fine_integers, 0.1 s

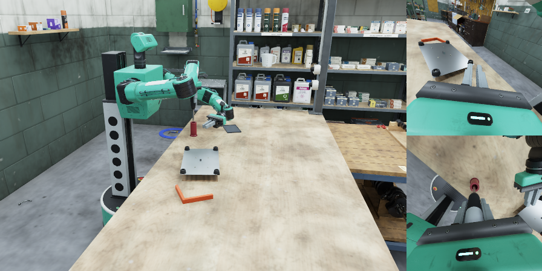R 397 -22 232, 0 0 -100, 81 -58 0, 31. L 515 -209 134, -50 -86 -15, -87 50 0, 10. Base. Camera 854 -1918 720, -19 92 -35, 98 20 0
39738,-2241,23228,27914,14366,-34,3110,51497,-20946,13376,8885,-15410,7684,981,0,0,0

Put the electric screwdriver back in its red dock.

39763,-2487,20913,27921,14368,-34,2091,51505,-20959,13373,8890,-15413,7678,990,1,10,1
